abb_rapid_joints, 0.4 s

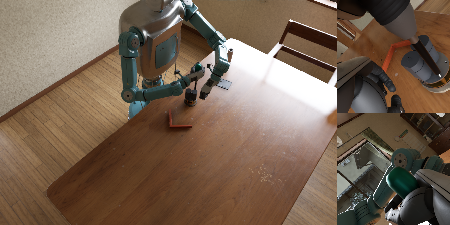R joints 26 27 -29 113 111 -45 24, 397 7 1006, -49 87 8, 87 49 6, 0, tips 11 40 123, 18 44 122, 6 42 75. L joints 69 8 -63 74 76 -70 -37, 510 -59 843, 0 1 -100, 0 100 1, 1, tips 17 -35 107, 18 -59 108, 7 -44 74. Torso joints 252. Base. Camera 1016 -998 2031, -40 47 -79, 76 65 1
T_ROB_R: MoveAbsJ [26.1,27.2,-29.5,113.0,110.6,-45.4,23.6], vmax, fine, tool0;
T_ROB_R: g_MoveTo 0.0;
T_ROB_R: Set_thumb [10.6,39.5,123.1];
T_ROB_R: Set_index [18.1,44.0,121.8];
T_ROB_R: Set_middle [5.7,41.8,75.2];
T_ROB_L: MoveAbsJ [69.2,8.3,-62.8,74.4,75.6,-70.1,-36.5], vmax, fine, tool0;
T_ROB_L: g_MoveTo 1.5;
T_ROB_L: Set_thumb [17.4,-35.1,106.7];
T_ROB_L: Set_index [18.1,-59.4,107.9];
T_ROB_L: Set_middle [6.6,-43.8,74.1];
Set_torso [251.7];
Set_base [0.0,0.0,0.0];

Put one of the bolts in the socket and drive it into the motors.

T_ROB_R: MoveAbsJ [25.2,26.9,-29.3,111.9,111.0,-46.1,21.6], vmax, fine, tool0;
T_ROB_R: Set_thumb [19.5,71.8,106.8];
T_ROB_R: Set_index [23.2,21.5,106.9];
T_ROB_R: Set_middle [5.9,41.9,71.9];
T_ROB_L: MoveAbsJ [69.2,8.4,-62.8,74.5,75.6,-70.1,-36.5], vmax, fine, tool0;
T_ROB_L: g_MoveTo 1.6;
T_ROB_L: Set_thumb [17.0,-35.2,106.5];
T_ROB_L: Set_index [18.0,-59.3,107.9];
T_ROB_L: Set_middle [6.5,-43.9,74.3];
Set_base [0.0,0.2,0.0];
